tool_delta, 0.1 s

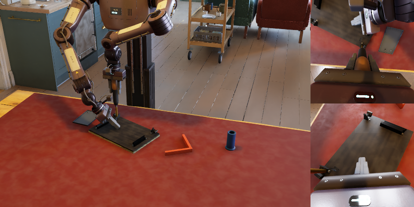R -202 976 1630, 65 76 -3, -4 0 -100, 0. L -215 832 1746, -1 100 -1, -96 0 29, 34. Base. Camera 1007, 0 46 89, 100 1 0

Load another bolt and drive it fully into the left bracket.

R496499503500499500501 L500500499500500500466 B500500500
